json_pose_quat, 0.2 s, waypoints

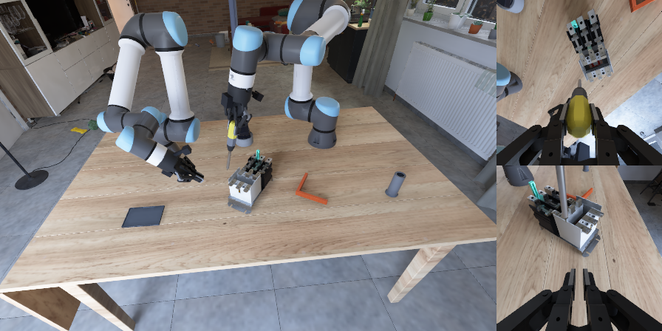R 420 -200 150, 1 71 -71, 100 0 1, 11. L 396 -39 342, -2 -23 -97, 85 52 -14, 30. Camera 1102 -23 760, -76 2 -65, 8 100 -6
{"right": {"position": [0.420, -0.200, 0.150], "rotation": [0.266, -0.652, -0.654, -0.275], "gripper": 0.011}, "left": {"position": [0.396, -0.039, 0.342], "rotation": [0.049, 0.480, 0.870, -0.105], "gripper": 0.030}}

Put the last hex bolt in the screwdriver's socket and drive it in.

{"right": {"position": [0.421, -0.201, 0.151], "rotation": [0.266, -0.657, -0.652, -0.270]}, "left": {"position": [0.388, -0.036, 0.344], "rotation": [0.026, 0.349, 0.933, -0.082], "gripper": 0.000}}
